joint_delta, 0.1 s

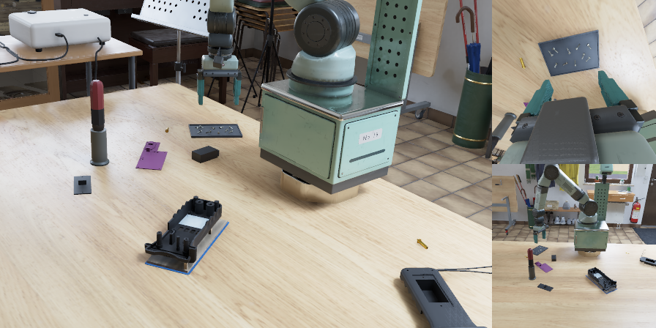R joints 71 42 -20 127 46 18 -12, 12 -402 866, 0 0 -100, -87 49 0, 90. Camera 1019 914 1405, -59 -70 -40, -78 63 6

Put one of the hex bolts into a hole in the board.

R505495512510511467492486
